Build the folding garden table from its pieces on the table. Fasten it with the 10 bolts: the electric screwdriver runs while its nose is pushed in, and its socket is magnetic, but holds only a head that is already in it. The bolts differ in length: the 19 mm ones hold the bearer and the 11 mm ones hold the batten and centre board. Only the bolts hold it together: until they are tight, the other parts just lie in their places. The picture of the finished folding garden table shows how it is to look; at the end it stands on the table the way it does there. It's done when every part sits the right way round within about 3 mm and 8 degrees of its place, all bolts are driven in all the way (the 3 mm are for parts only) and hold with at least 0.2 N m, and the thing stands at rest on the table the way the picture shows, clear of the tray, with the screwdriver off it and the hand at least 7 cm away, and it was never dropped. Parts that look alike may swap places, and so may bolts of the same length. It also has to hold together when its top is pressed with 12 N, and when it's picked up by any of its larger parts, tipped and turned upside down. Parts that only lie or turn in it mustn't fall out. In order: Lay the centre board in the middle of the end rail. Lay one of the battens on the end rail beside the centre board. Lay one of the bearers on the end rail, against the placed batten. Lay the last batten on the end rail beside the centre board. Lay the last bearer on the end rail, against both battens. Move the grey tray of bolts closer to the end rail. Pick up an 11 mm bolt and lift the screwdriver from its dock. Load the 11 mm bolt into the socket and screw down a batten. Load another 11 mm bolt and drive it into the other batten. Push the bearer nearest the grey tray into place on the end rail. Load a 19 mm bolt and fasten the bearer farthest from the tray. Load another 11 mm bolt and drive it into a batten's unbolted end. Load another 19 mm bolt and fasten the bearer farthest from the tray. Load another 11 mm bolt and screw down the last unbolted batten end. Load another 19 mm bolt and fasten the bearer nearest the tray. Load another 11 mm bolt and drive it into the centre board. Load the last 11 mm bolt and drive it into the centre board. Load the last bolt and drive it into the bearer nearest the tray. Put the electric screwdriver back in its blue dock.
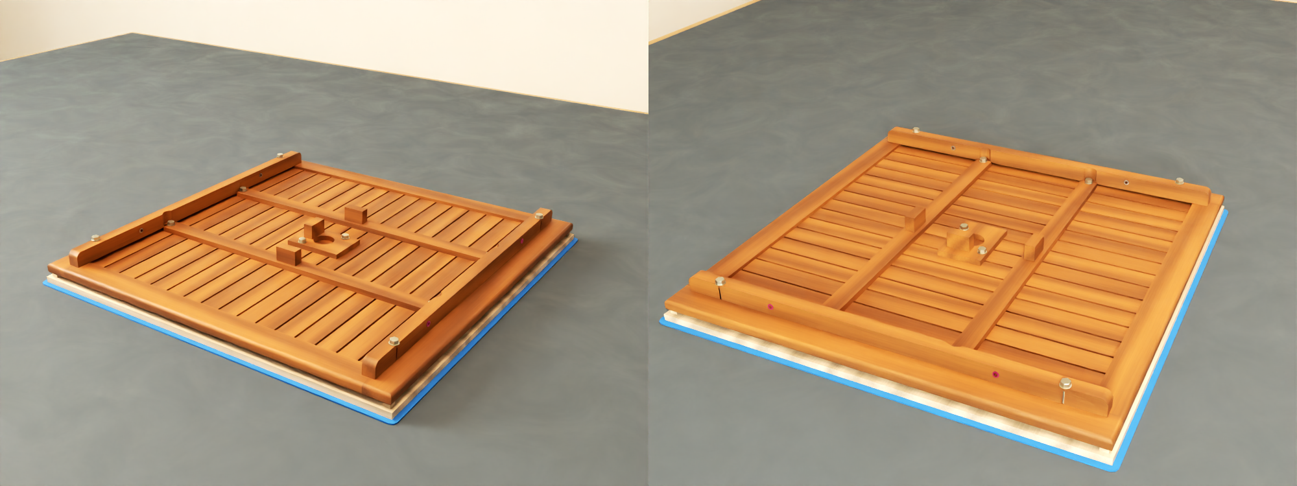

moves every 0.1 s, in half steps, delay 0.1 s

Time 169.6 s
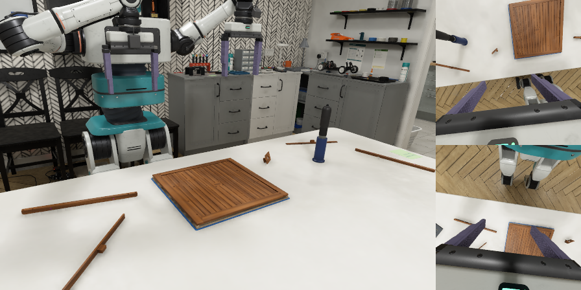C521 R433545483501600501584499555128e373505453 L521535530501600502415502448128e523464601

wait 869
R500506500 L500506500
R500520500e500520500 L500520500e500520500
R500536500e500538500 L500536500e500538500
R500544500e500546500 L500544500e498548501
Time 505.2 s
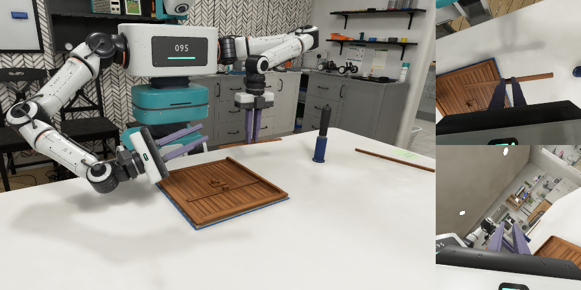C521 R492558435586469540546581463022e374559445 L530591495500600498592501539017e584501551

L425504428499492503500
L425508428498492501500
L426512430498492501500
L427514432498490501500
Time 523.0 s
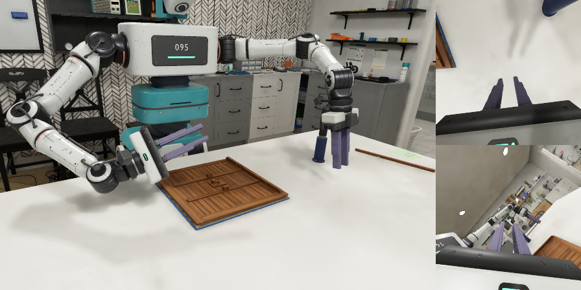C521 R492558435586469540545581463022e374558445 L603595460513598485580498559030e584508545

L597504531493496495500
L596504538495496494500
L592502543495496494500
L588502545493496495500
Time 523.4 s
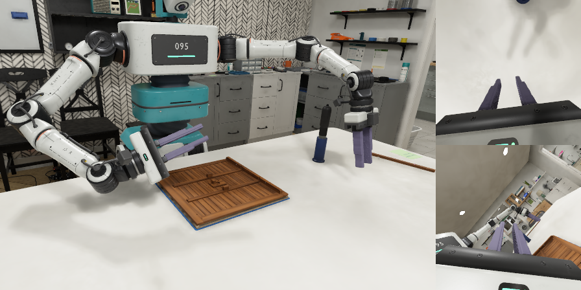C521 R492558435586470540545581464022e374558445 L625595467517597481579498562042e585511550

L584504549493496495500
L579506558493496495500
L576506565492496493500
L572506571494496492500
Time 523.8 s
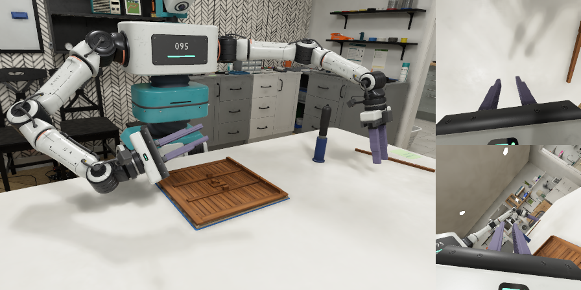C521 R492558435586469540545581464022e374558445 L644596478521595476577499564042e586514557

L566508576495496494500
L559508580493496495500
L554508583493496495500
L546510586493496495500
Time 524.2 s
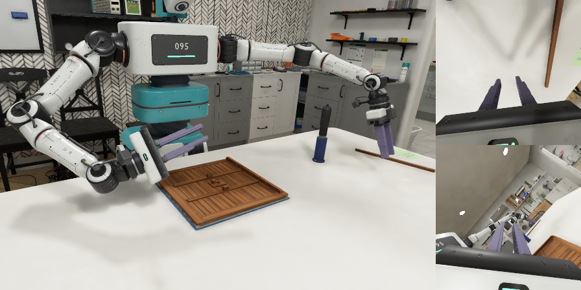C521 R492558435586469540545581464022e374558445 L659597495526592472575499566042e586516566

L541510589493496495500
L534512593493496495500
L526512590493498495500
L516512579495498496500
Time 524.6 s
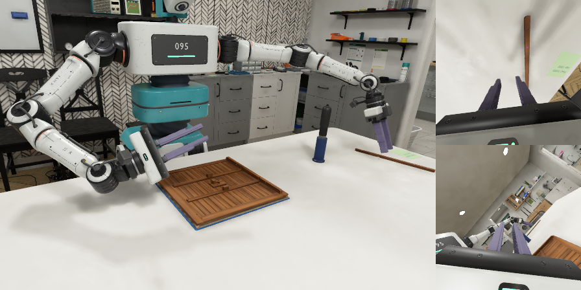C521 R492558435586469540546581464022e374558445 L667599512530590468573500568042e585518578

L509512565496498497500
L506506546496498497500
L505504531
hold
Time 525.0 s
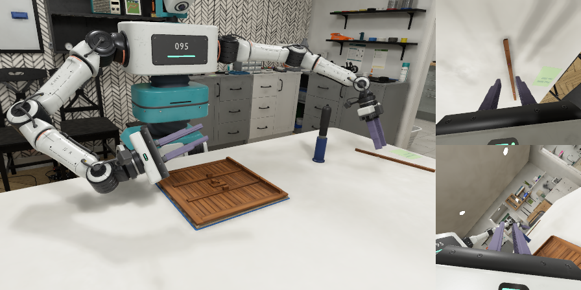C521 R492558435586469540546581463022e374558445 L671601530533588465572501569042e583519587

L501500502
hold
L500500500
hold
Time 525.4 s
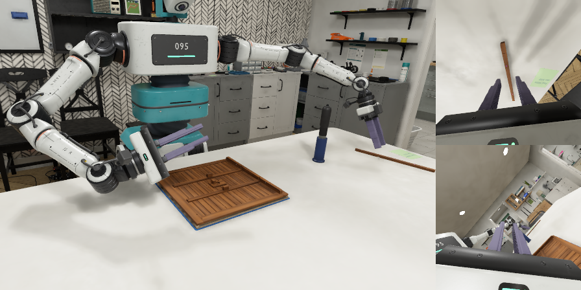C521 R492558435586469540546581464022e374558445 L671602531533587465572501570042e582519587

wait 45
L502502499500500500490
L504506498
L504512495500500500485
L506520495
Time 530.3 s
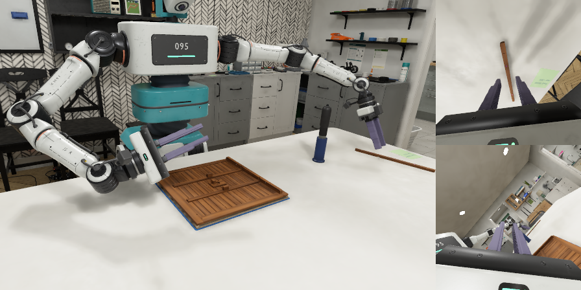C521 R492558435586469540546581464022e374558445 L672603531533588465572501570042e583519586

L509526491
L511530490500498500500
L511528490
L508520494
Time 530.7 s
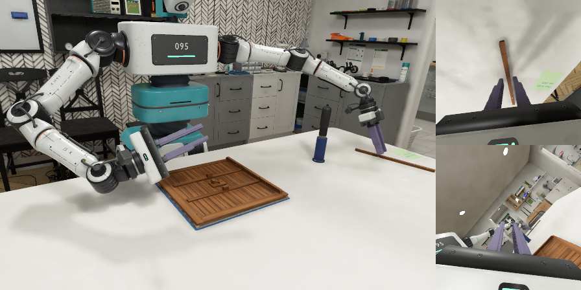C521 R492558435586469540546581464022e374558445 L674609529533588465571501570027e584522581

L505512497
L502506499
L502504499
hold
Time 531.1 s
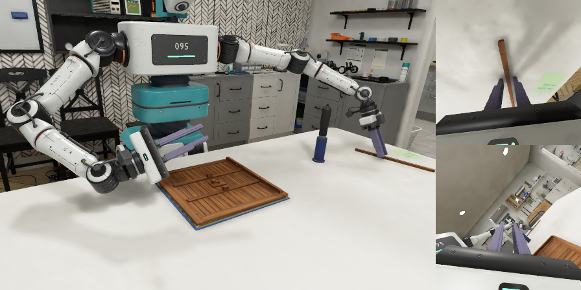C521 R492558435586469540546581464022e374558445 L674611528534587465571501570027e584524578

hold
L500500500500500500473
hold
hold
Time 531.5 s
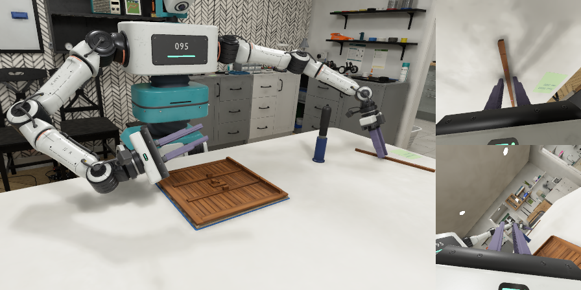C521 R492558435586469540546581463022e374558445 L675611528534587465571501570023e584525577

hold
hold
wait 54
R501500502494502501500 L498494501
R505502504486506503500 L498486501
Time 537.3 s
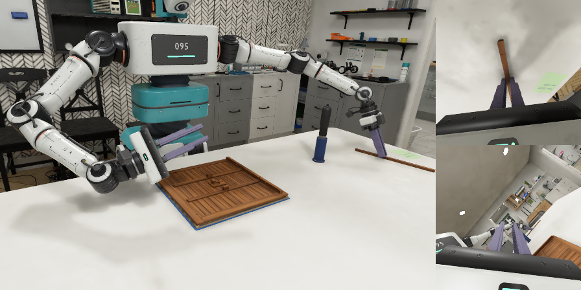C521 R492558435586469540546581464022e374558445 L675611528534587465571501570011e584525577

R507502505475512504500 L499476498
R510504506462518506500 L495466496e500476513
R514504509449520510500 L488460481
R514506511439522513500 L480462465499502503500
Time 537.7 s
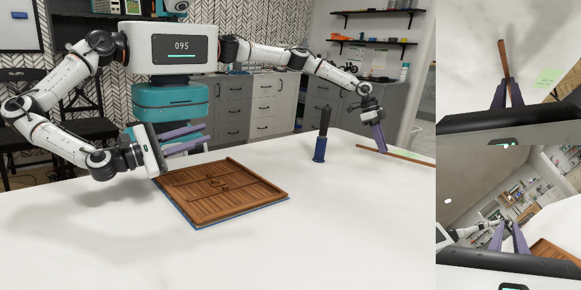C521 R494559437592482536537571440022e370555445 L674605527534587465571501570011e584521580

R516506510435520513500 L467470445
R516504510434516516505 L455478426499502503500
R515504508433512519500 L447482419500504504500
R514506509434510520509 L441486420499506507500
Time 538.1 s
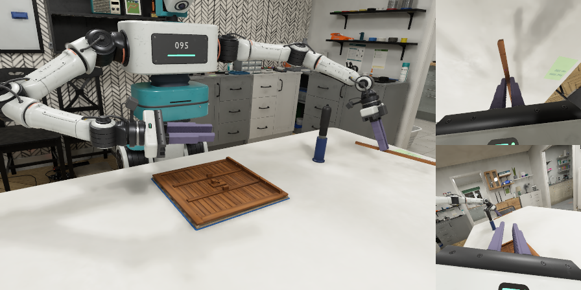C521 R498561440596509525520535409022e364546444 L666599514531588464572502569011e584517582

R510506506444506518500 L444488430498506505500
R507504505454502515500e507444474 L452490446498506505500
R506504504461498516500 L458490452499506507500e503492489
R506502504463498516500 L458492454499506507500
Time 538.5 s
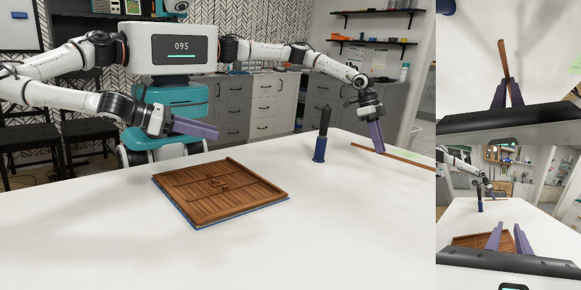C521 R501562441595527514514501401031e363532438 L655596501527589463575505566011e584516580

R505502506463496516500e519444477 L458492457499506507500
R505502506465494516505 L458494461497506508500e503496489
R506502504465496516500e518500491 L458492458497508508500
R507502505456494520500 L445490450497510508500
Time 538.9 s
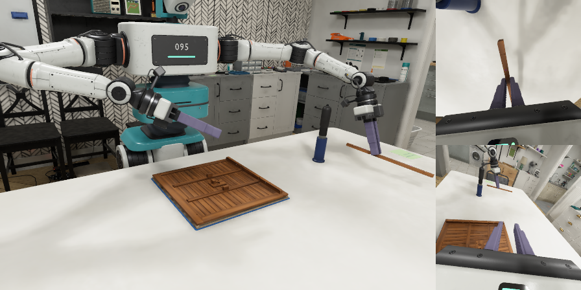C521 R502563443590543507520473406031e367521434 L644594490519590461577511562011e585515577

R509506504448490529500 L424488440497512513500
R511500503443484534497 L415484436497514515500
R508502507442480536500e576454468 L410488438496516518500
R506502508446478539500 L406488443494518519500e502494479
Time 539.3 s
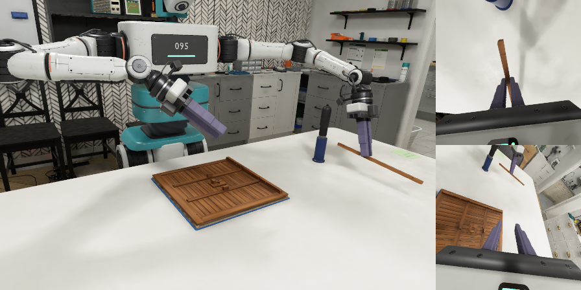C521 R504564444579562494537445426036e377519429 L627592477507590458582519554011e586514573

R506500508447476541500 L403484446494520519500
R506502508450472543500 L398484449493520522500
R505502509456472545500 L396488454493520522500
R505498509462472544500 L396484459491522522500
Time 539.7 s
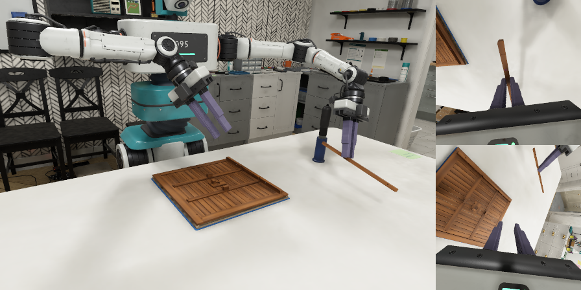C521 R504565444559578480568439460033e397506424 L604588466487588454585534541011e586514569

R503498510466474540500 L395482462489522523500e501502479
R503498505475480531500e563462517 L395482462490522525500
R502500504483486520500 L393484463489522526500e501510475
R501500502492492511500 L393486467489524526500
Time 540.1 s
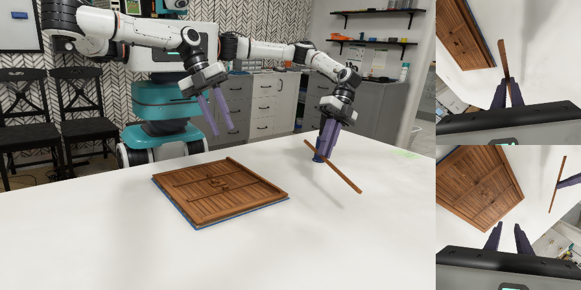C521 R505564445542586470587452485033e416494426 L584585458467581452583549526011e586515564

R503496501497498504500 L392478470486524525500
L391482475486522525500
L393478476484522526500
L392478479483524529500
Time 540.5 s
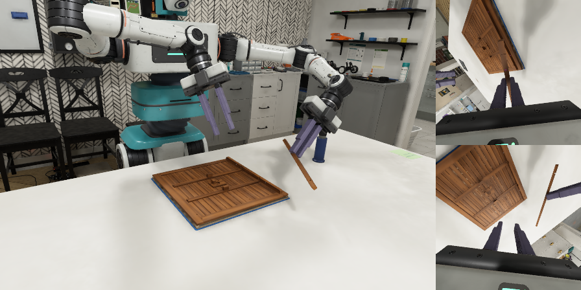C521 R505564445539587468589456490033e419493427 L556580451441566453573568504011e586519559

R498500501 L391480484483524529500e496528471
L391482489483522529500
L392478490482522530500
L401478490482520527500
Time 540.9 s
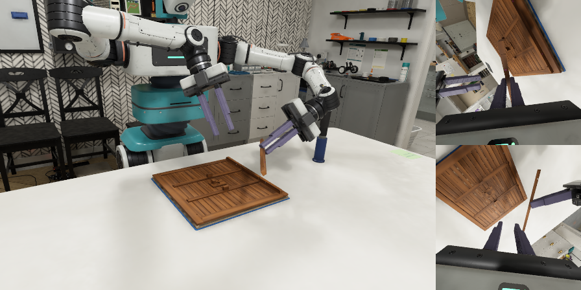C521 R505564445539587468589456490033e418494427 L531575448421545459555581482011e585526552

L415484492485516523500
L436488494488512520500
L458492497491508514500
L479496498495504507500
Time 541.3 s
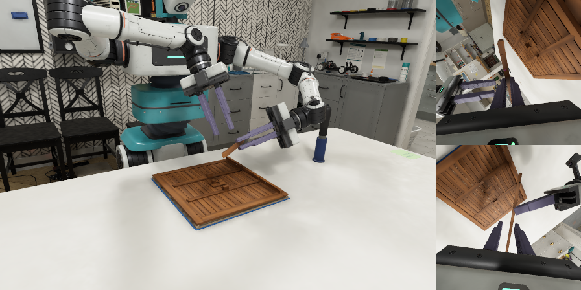C521 R505564445539587468589456490033e418494427 L514571447410526465538587468011e582534546

L493498499
hold
L500500500
hold
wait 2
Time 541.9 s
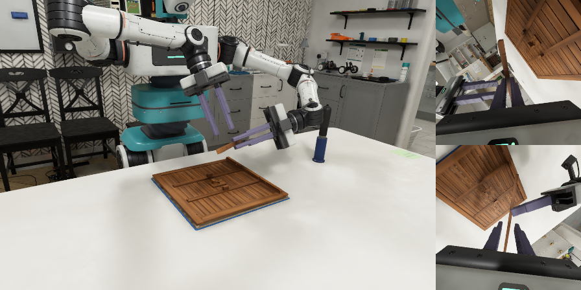C521 R505564445539587468589456490033e418494427 L512570447409524465536587466011e581536545

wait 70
R502500499500500500493
R504506498
R505512497500500500490
R510516493
R513522491
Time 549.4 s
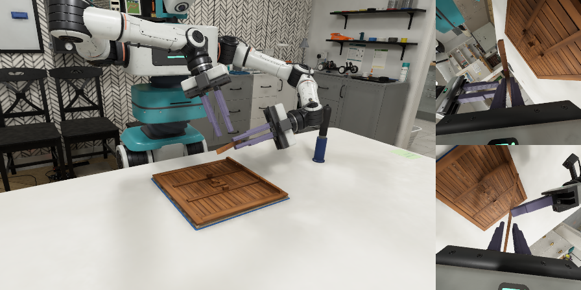C521 R506566445539586468589456490023e419495427 L512570447409524465536587466011e581536545

R515526490
R514524488
R511520490
R508514494
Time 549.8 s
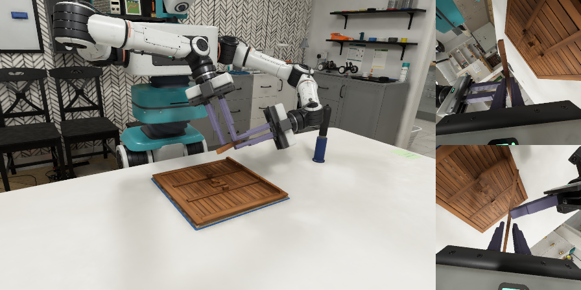C521 R509571442539587468589456490023e421498427 L512570447409524465536587466011e581536545

R505510497
R502506499500500500476
Re501494502
R500502500
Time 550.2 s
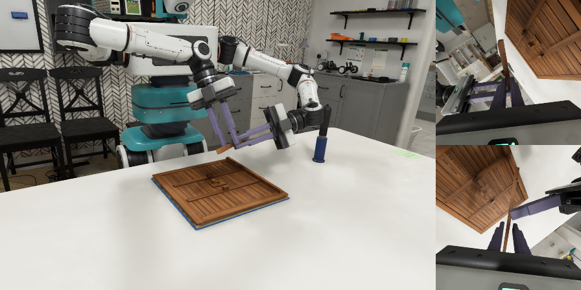C521 R509573442539587468589456490023e422499427 L512570447409524465536587466011e581536545

R500500500 L500500500
hold
hold
L500500500500502500514
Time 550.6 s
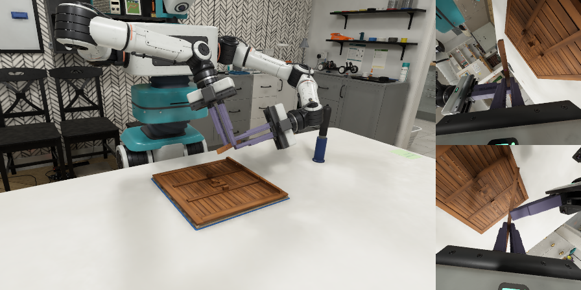C521 R509573442539587468589456490008e422499427 L512570447409524465536587466011e581536545

hold
L500502500500500500500
hold
L501500502
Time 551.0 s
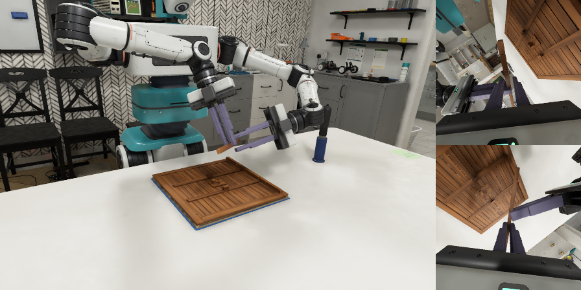C521 R510573442539587468589456490008e422498427 L512570447409524466536587466025e581536545

L506496504
R500502500500502500500 L513494504
R495504498504508498500 L526492507
R488506499510516497500 L536492513
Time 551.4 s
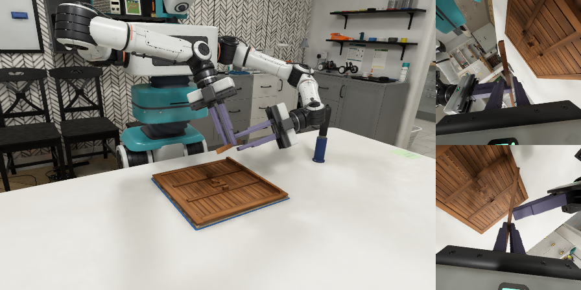C521 R509573442538587468589456488008e422499427 L515569448409524466536587466025e582536546

R481510498516528496500 L539490514
R474518498521540494500 L536488513
R466522495526552493500 L528492510
R461524495529558494500 L517496507
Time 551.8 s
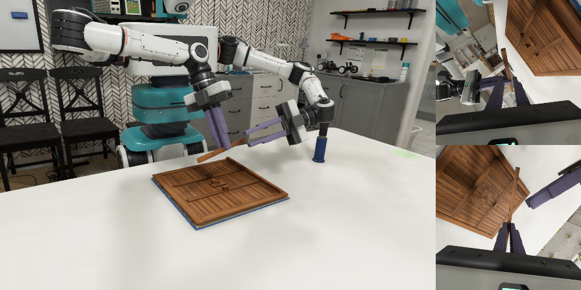C521 R505576442534589471581456461008e419501426 L523567451409524465536587466025e583534549

R462526497529560494500 L508498503
R462526499529562494500 L502498499
R462526499527562495500e478516496
R462524497525562496500
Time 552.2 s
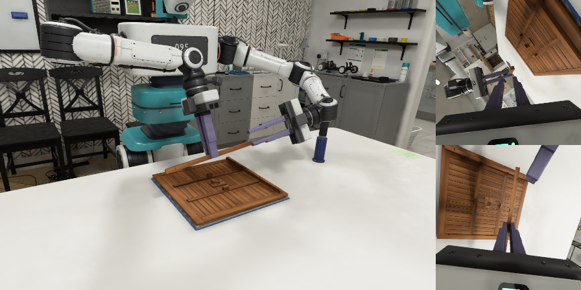C521 R497582442526594477550467420008e414507424 L524567451409524466536587466025e583534550

R462524497524564499500
R460524491521568501500
R461524495521566501500
R461524495519564502500
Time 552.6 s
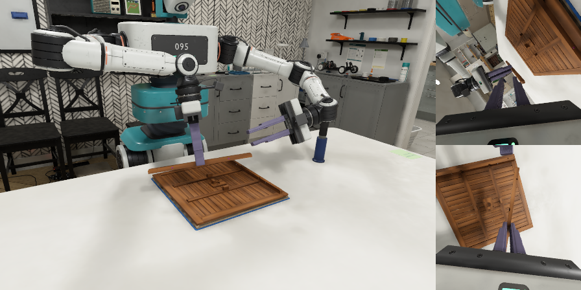C521 R489587442517597483504482402008e409511423 L524567451409524466536587466025e583534550

R461524495520566503500 L500500500
R462522497518566504500
R461522498514566506500e482508500
R461522498513564507500
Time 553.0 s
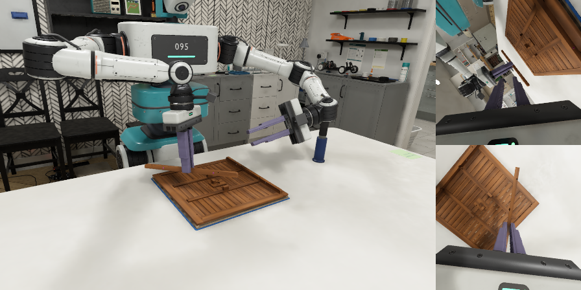C521 R483591441509599490462495408008e404516423 L524567451409524466536587466025e583534550

R462524497513560507500
R467528497510554506500
R477530498507542505500
R484532499505528504500
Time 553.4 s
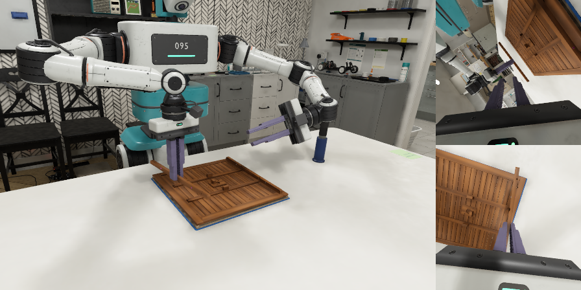C521 R475597440501600498422499438008e400518424 L524567451409524466536587466025e583533549

R493532499501514502500
R497530499500504500500
R500520500
R500512500500500500500
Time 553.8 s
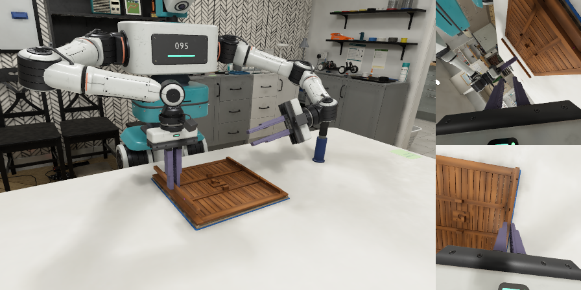C521 R473604440499600499416499446008e399522424 L524567451409524466536587466025e583533549

hold
hold
hold
hold
hold
R500500500
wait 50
